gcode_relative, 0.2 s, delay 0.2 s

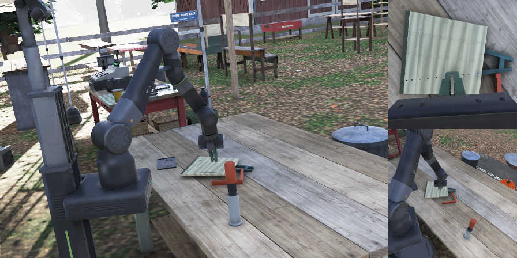R 439 298 70, 5 29 -96, 98 -18 0, 6. Base. Camera 412 -1543 740, -3 96 -27, 99 -1 -11

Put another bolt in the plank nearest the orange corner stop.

G91 G1 X11.3 Y-6.4 Z-11.2 A3.0 B-0.7 C0.8 S5.6
